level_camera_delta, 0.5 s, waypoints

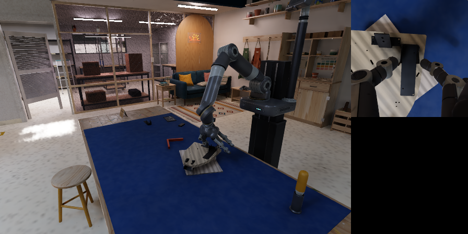R 219 577 1092, 22 93 31, 84 -2 -55, 44, tips 0 -35 176, 30 122 159, 0 33 178, -30 122 159. Base. Camera 690, -1 33 94, 100 2 0

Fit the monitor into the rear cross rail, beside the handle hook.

R493467490500500500501t500500500i500503498m500500500r500502498 B500500500
